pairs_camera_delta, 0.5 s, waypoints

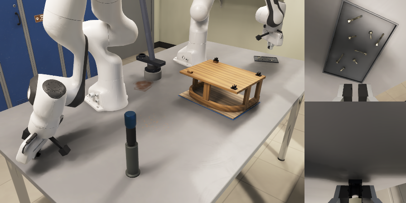R -404 173 944, -41 76 50, -19 47 -86, 14. L 771 -355 1780, 0 88 47, -12 -47 87, 7. Camera 620, 0 -88 -47

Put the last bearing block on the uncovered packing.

R: position x=+155 y=-108 z=-39 rotation rx=-0.3 ry=+6.5 rz=+2.7 grip=-14 | L: position x=+0 y=+0 z=+0 grip=+1
